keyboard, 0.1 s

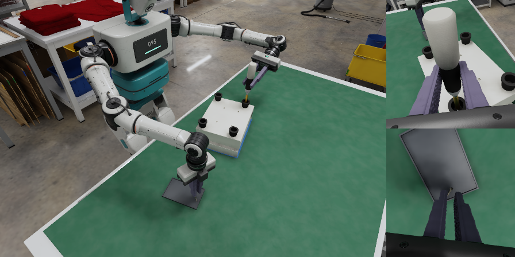R 12 782 488, 0 100 0, 81 0 58, 12. L 259 600 945, -61 46 -64, -73 0 69, 29. Base. Camera 840, 0 68 73, 100 0 0

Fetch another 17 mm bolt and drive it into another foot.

L> w1 x29
